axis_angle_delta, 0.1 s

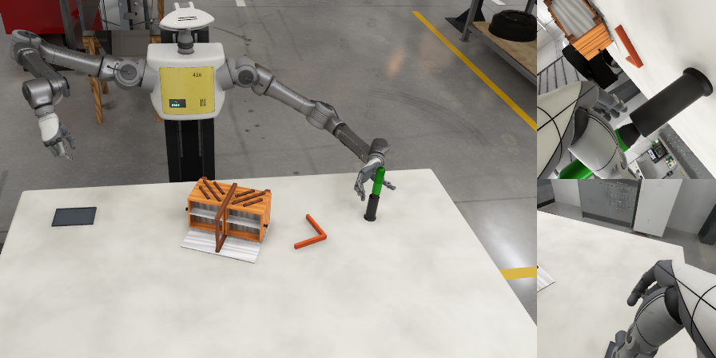R 523 -399 295, -8 42 -91, 99 -4 -10, 24, tips 15 23 122, 17 79 123, 7 47 80, -11 44 71. L 629 682 129, 98 17 -8, -16 98 11, 104, tips 9 10 133, 25 -112 135, 7 -112 135, -11 -113 131. Base. Camera 2078 -5 1333, -78 15 -60, 15 99 5

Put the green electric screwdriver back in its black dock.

right position: 0.0 0.0 0.0; thumb: 0.1 0.0 0.0; middle: 0.0 0.0 0.0; ring: 0.0 0.0 0.0
left position: -3.5 -0.6 0.9; rotation: -0.10 -0.67 -0.74 0.5; thumb: 0.0 0.0 0.0; index: 0.0 0.0 0.0; middle: 0.0 0.0 0.0; ring: 0.0 0.0 0.0
base: 0.0 0.0 0.0
